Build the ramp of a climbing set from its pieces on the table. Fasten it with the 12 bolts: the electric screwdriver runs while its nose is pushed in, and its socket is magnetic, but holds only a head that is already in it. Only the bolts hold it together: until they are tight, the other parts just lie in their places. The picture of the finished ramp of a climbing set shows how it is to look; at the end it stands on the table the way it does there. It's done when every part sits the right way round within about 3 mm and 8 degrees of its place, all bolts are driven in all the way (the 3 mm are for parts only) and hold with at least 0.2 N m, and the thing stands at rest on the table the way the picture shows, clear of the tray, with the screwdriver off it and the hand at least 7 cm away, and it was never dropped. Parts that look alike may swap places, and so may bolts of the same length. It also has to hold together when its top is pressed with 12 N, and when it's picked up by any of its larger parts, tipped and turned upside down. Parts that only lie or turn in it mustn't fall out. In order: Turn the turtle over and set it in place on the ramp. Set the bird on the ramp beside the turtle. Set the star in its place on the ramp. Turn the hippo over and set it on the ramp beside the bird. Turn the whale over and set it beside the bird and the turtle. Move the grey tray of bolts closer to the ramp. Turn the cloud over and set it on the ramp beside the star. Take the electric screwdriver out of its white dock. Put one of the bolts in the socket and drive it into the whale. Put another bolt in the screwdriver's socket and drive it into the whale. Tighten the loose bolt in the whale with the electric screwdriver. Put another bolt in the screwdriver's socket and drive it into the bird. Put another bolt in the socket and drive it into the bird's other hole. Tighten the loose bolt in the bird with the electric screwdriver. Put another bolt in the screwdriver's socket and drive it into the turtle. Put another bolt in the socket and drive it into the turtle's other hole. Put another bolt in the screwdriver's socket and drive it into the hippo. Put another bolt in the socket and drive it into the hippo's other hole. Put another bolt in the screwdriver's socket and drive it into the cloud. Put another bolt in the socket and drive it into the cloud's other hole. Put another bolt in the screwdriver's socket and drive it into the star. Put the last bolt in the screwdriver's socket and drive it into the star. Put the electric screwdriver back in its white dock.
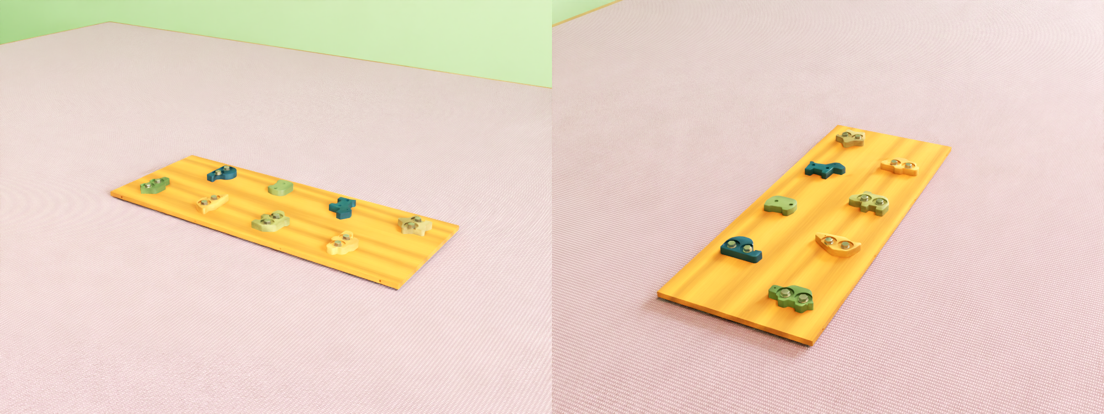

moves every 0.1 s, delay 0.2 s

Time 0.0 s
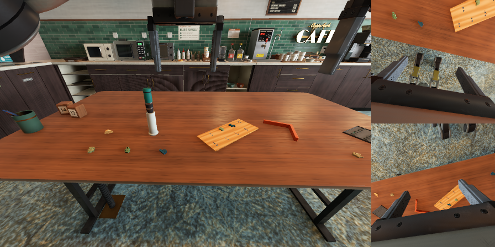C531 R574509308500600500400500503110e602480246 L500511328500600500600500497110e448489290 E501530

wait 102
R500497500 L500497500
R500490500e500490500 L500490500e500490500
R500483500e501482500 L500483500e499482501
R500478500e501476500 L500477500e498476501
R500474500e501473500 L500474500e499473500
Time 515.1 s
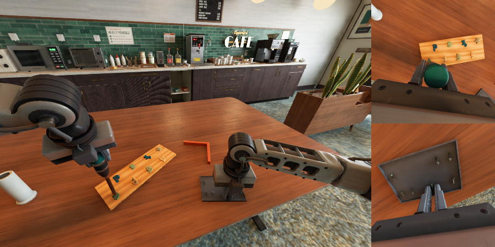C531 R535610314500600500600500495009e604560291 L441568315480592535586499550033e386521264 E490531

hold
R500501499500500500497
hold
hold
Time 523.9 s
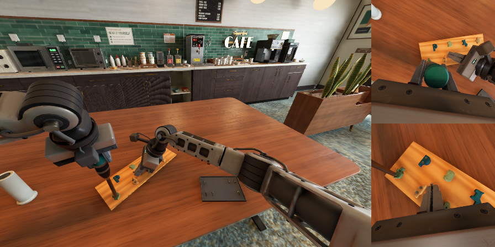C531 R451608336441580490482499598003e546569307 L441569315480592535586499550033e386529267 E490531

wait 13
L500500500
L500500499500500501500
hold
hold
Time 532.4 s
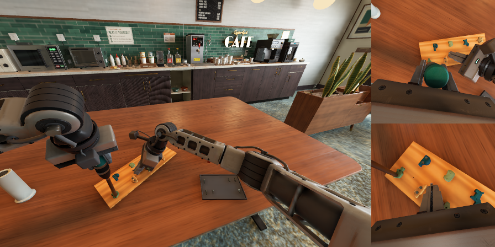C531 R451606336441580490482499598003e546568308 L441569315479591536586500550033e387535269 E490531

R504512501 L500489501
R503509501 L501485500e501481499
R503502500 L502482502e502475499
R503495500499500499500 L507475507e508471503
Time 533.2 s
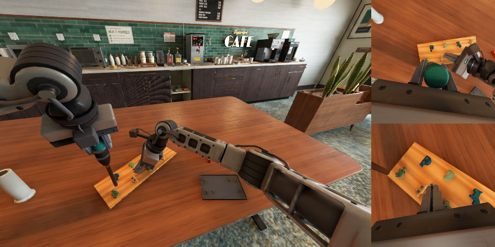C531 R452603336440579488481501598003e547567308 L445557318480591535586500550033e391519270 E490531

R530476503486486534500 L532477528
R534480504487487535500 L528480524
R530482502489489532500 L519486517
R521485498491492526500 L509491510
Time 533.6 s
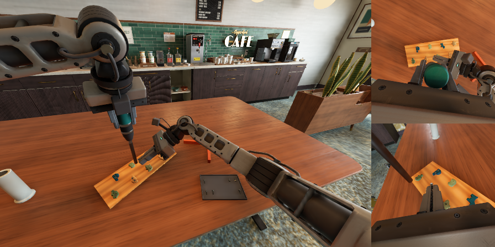C531 R460591337419546464462505592003e554574304 L459545331479591535586500551033e407508279 E490531

R504492494495495515500 L503495504
R492499493
hold
R498501498
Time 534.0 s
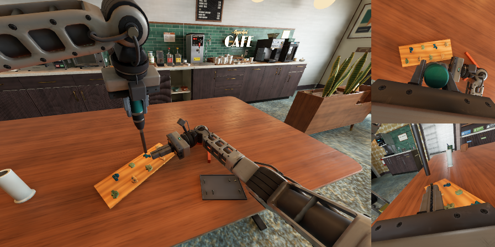C531 R469585337413510451451500587003e553579301 L465541336479591535586500550033e414506282 E490531

hold
R500500500 L500500500
hold
hold
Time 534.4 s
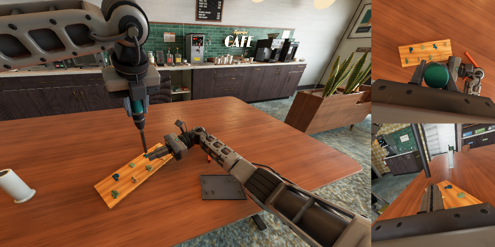C531 R467585335414508450450500586003e552579301 L465541336480591535586500550033e414506282 E490531

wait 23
R498498498
R496495497
R497494497
R498493498
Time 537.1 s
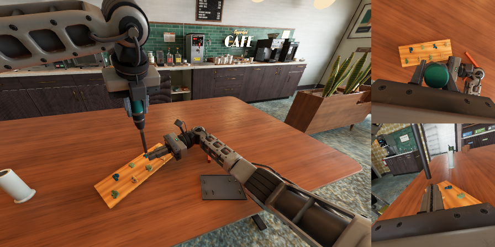C531 R466584335414508450450500586003e552579301 L465541336480591535586500550033e414506282 E490531

R499494499
R500493500
R500493500
R500493500
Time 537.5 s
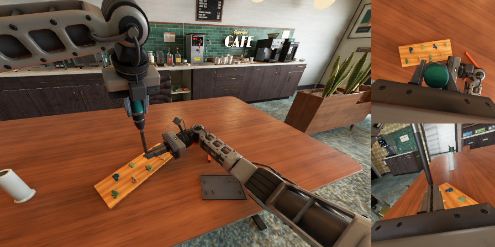C531 R465582334414509450450500586003e552579301 L465541336480591535586500550033e414506282 E490531

R500493500
R500493500
hold
hold
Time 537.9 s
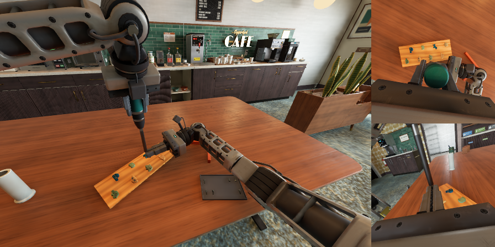C531 R465580334414509450450500587003e553579301 L465540336479591536586500550033e415505282 E490531

hold
R500498500499500500508
hold
R500498500500500501500
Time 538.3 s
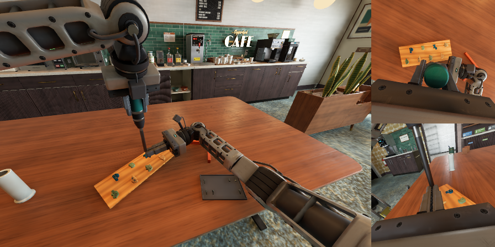C531 R465580334414509450450500587002e553578302 L465540336479591536586500550033e415505282 E490531

hold
hold
hold
hold
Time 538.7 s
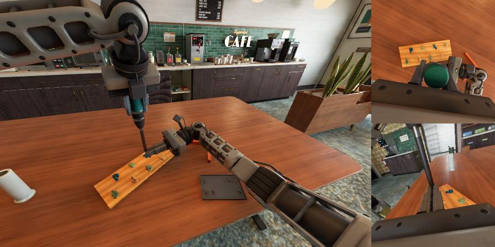C531 R465580334414509450450500587003e553578302 L465540336479591536586500551033e415505282 E490531

hold
hold
hold
hold
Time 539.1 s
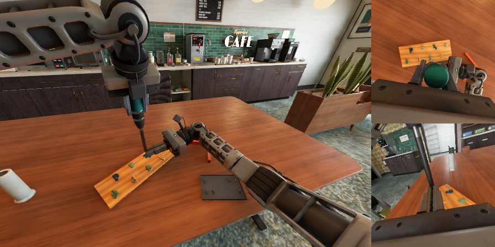C531 R465580334414509450450500587003e553578302 L465540336479591536586500551033e415505282 E490531

hold
hold
hold
hold
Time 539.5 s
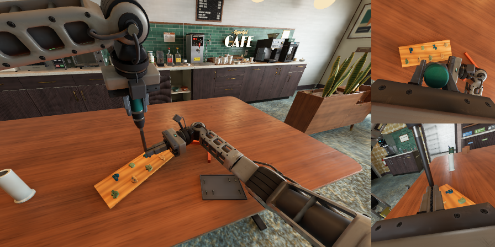C531 R465580334414509450450500587003e553578302 L465540336479591536586500551033e415505282 E490531

hold
hold
hold
hold
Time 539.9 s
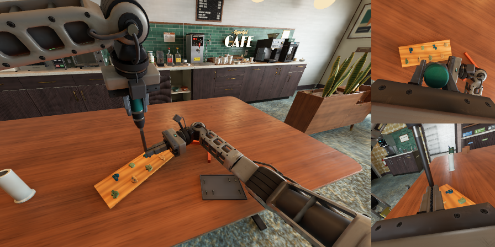C531 R465580334414509450450500587003e553578302 L465540336479591536586500551033e415505281 E490531

hold
L500503500499500500500
hold
hold
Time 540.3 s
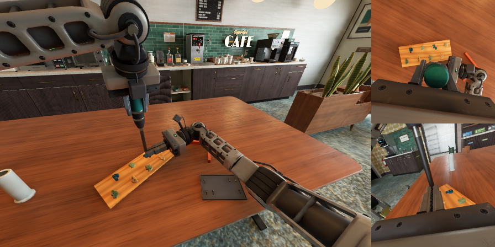C531 R465579334414509450450500587003e553578302 L465540336479591536586500551033e415505281 E490531

hold
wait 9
R500499500499500501514
R500501500499500501506
R500502500500500500500
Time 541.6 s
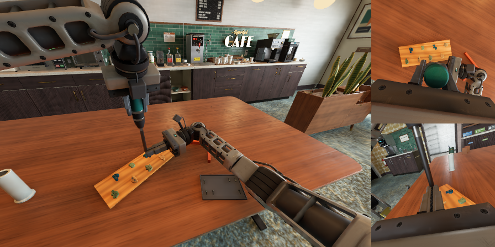C531 R465579334414509450450500587003e553578302 L465540336479591536586500551033e415505282 E490531

R500506500
R500506500 L500499499
R501506500
R504507502
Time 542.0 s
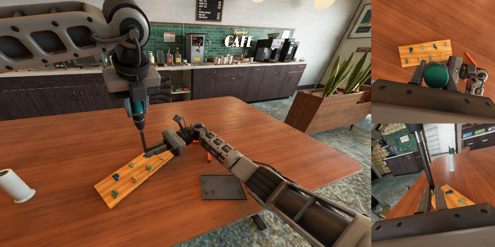C531 R465580334414508450450500586010e552578302 L465542336479591536586500550033e415506282 E490531

R508509505
R513508508503500498500
R517503510509499496500
R523503509515498492500 L499500498
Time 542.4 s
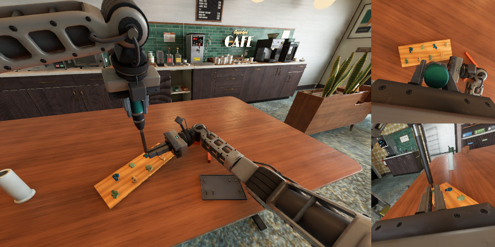C531 R467582336414509450450500587007e553579301 L465541336480591535586500551033e414506282 E490531

R531505506521497489500 L495502496
R540508501526495487500 L487508491
R547511496530492485500 L478515484
R550514493530489484500 L470519478
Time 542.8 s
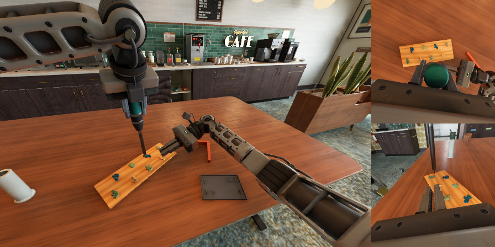C531 R479584339418533453446484582007e560574304 L463542335479591536586500550033e413506281 E490531

R550516492529487483500 L466522475
R550515493528485482500 L465523474
R551513494527484481500 L467522474e467512473
R552512495525483480500 L473520478
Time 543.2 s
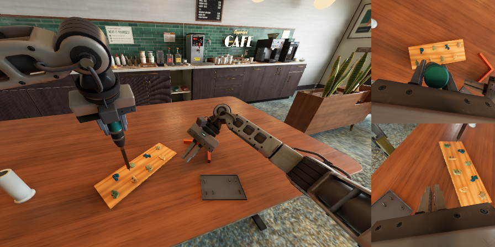C531 R501590336439571465427467559007e578569302 L450552325480591536586500550032e399511274 E490531

R553512494522481479500 L481517485
R552511494520480478500 L488516492
R550510494519480477500 L495514497
R541511495514483480500 L499509499
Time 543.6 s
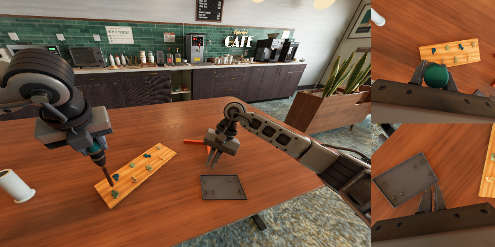C531 R525596333473595484406477525007e592563298 L439561317479591536586500550033e387517264 E490531

R528513497508490487500 L500504499
R516514499504495494500
R506514500 L500499500
R502511500
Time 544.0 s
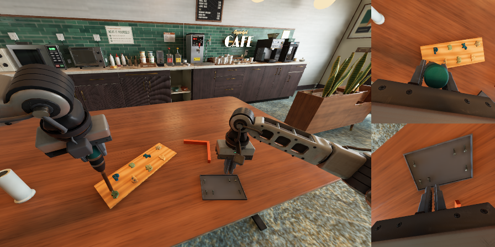C531 R540601332499600499400499501007e600559294 L438564316479591535586500550033e386519263 E490531

R500505500
hold
hold
hold
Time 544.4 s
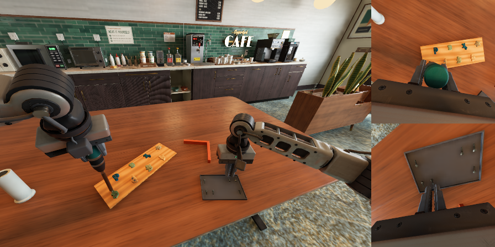C531 R541605332500600500400500500007e602560293 L438564316479591535586500550033e386519263 E490531

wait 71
R500501500
R499504498 L501501501
R499507496500500499500 L501503502
R500508497 L501503501
R500508499 L500502500
R500505500
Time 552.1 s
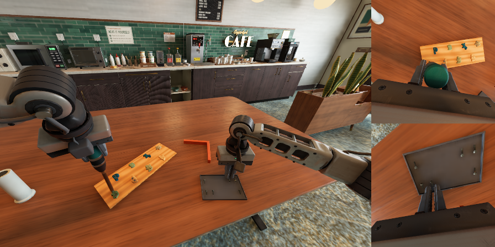C531 R541606331500600500400500501007e601560292 L438565317479591535586500550033e386519264 E490531

R500502500
hold
R500502500500500500497
hold
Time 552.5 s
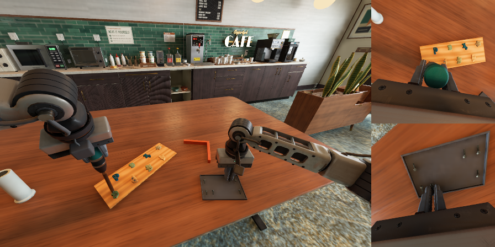C531 R541608331500600500400500501007e602561292 L438566317479591535586500550033e386520264 E490531

hold
hold
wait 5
Re502497500 Le500518505
hold
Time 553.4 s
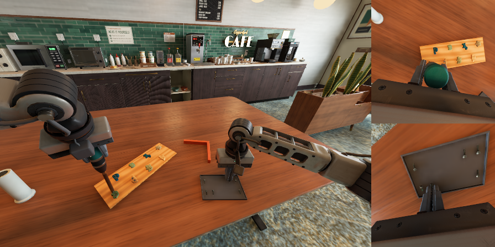C531 R541608331500600500400500501002e602561292 L438566317479591535586500550032e386520264 E490531

R500502500500500500500
hold
R500497500
R500490500
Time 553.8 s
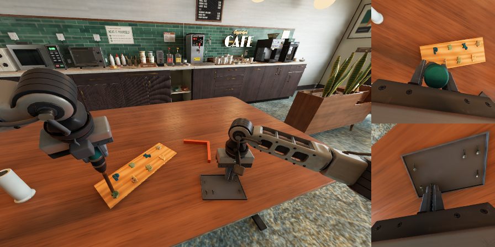C531 R541608331500600500400500501002e602560292 L438566317479591535586500551032e386524265 E490531

R490483500500506503500
R475481500499516507500
R461487501497521509500
R453495502496522509500
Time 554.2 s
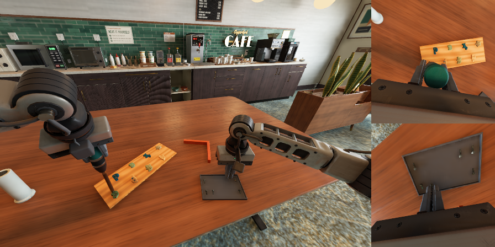C531 R539604331498600500400498504002e601559293 L438566317479591535586500550032e386524265 E490531

R449499503495522509500
R449500504495522509500
R449499504494522509500
R447498504493522510500
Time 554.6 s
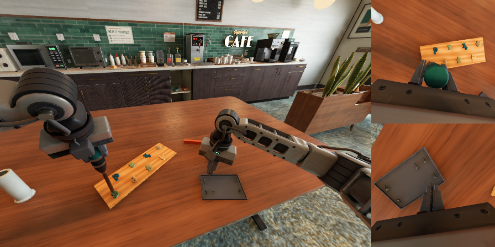C531 R520601331484599497408487537002e590563300 L438566317479591535586500551032e386524265 E490531

R447497505493521509500
R449498505492521509500
R449498504491521509500
R449498503490521508500
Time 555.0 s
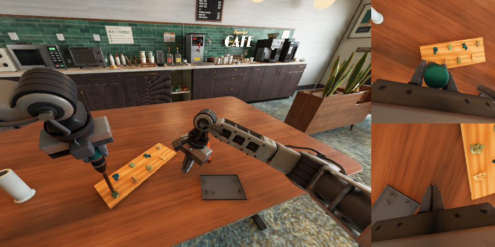C531 R496600333470595494428481567002e575567305 L438566317479591535586500551032e386524265 E490531

R448497502490520508500
R448496503489520508500
R451498504488519508500e463506497
R454500503488518508500
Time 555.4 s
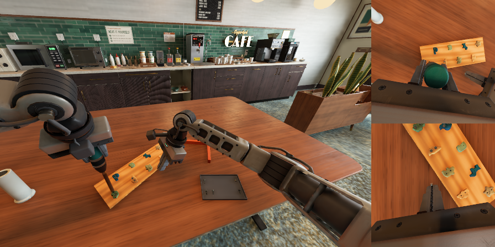C531 R473599335456589492455486588002e559570307 L438566317479591535586500551032e386524265 E490531

R465506502491514506500
R479513502496507503500
R491515501499502501500
R497513500
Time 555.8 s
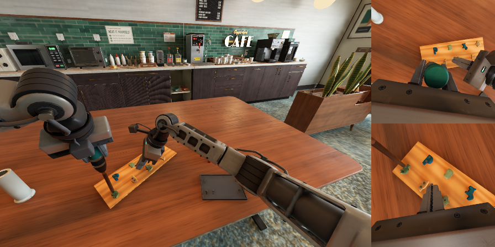C531 R454599336444582490480499598002e544571305 L438566317479591535586500551032e386524265 E490531

R500510500
R501509500
R502509501
R503510501500501500500
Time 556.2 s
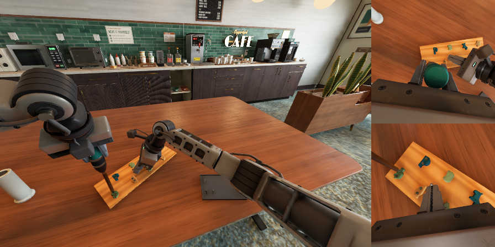C531 R451605336443582490482500598002e542573304 L438566317479591535586500550032e386524265 E490531

R504511501
hold
hold
hold
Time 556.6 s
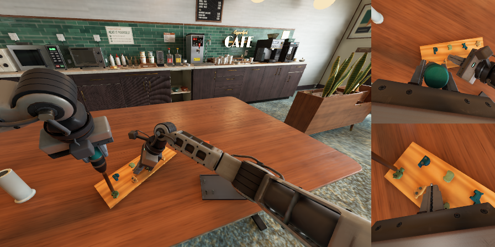C531 R451606337441581490483499598002e543574304 L438566317479591535586500550032e386524265 E490531

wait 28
L500501501
L500502501
L500503500
L500503500
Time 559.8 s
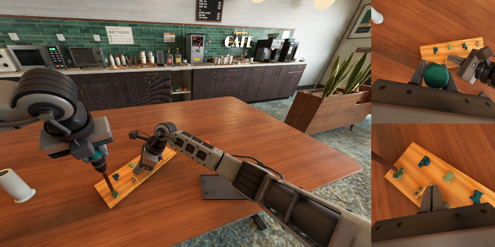C531 R451606337441580490483499598002e543574304 L438566317479591535586500551032e386524265 E490531

hold
L500501501
hold
hold
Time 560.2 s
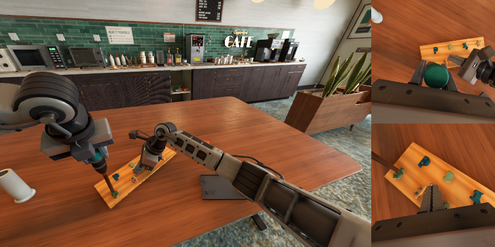C531 R451606337441580490483499598002e543574304 L438567317479591535586500550032e386525265 E490531

hold
hold
Le501510503
hold
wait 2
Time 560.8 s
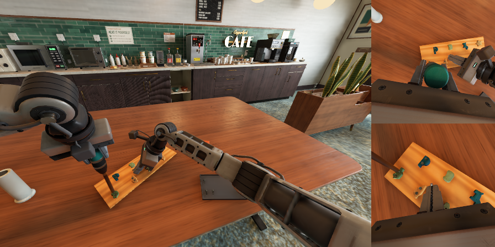C531 R451605337441580490483499598002e543574304 L438567317479591535586500550032e386527266 E490531

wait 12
L500501501
L500503501
L500504500
L500505500
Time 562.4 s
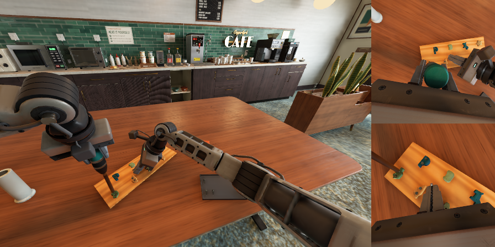C531 R451605337441580490483499598002e543574304 L438567317479591535586500550032e386528266 E490531

L500506501
L500507501
L500506501
L500506501
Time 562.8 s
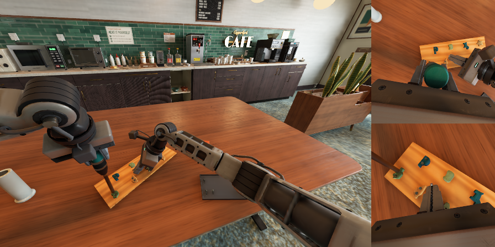C531 R451606337441580490483499598002e543574304 L438568317479591536586500551032e385528266 E490531

hold
L499506501
hold
L500507501
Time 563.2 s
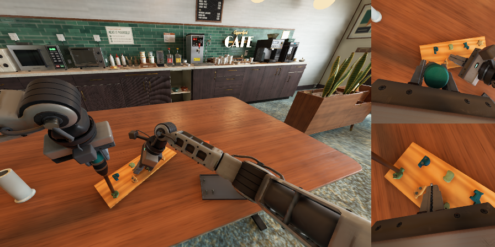C531 R451606337441580490483499598002e543574304 L438569317479591536586500551032e386528266 E490531

hold
hold
L499507501
L499508501
